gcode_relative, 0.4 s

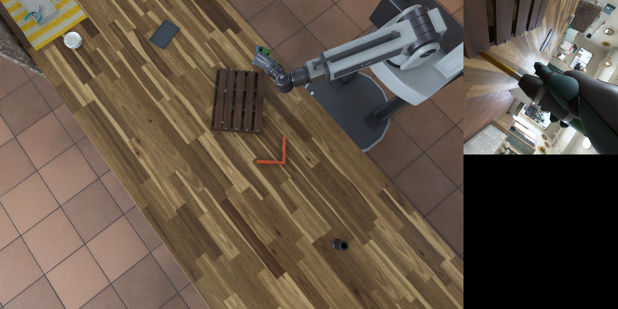R 437 -398 165, -73 -63 -26, 67 -73 -11, 0, tips 65 96 78, 21 43 87, 5 34 82, -11 34 77, -28 41 73. Base. Camera 1005 122 1434, -11 -17 -98, -79 61 -2

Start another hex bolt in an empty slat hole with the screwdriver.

G91 G1 X6.6 Y-3.0 Z1.5 A1.0 B3.3 C0.0 S0.0
